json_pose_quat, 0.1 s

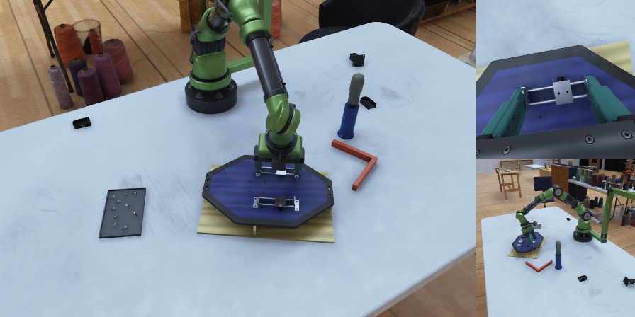R 437 -36 71, -29 20 -94, 57 82 0, 83. Camera 1015 -469 768, -64 36 -68, 49 87 -1
{"arm": {"position": [0.437, -0.036, 0.071], "rotation": [0.168, -0.294, -0.939, -0.053], "gripper": 0.083}}

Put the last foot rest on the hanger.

{"arm": {"gripper": 0.094}}
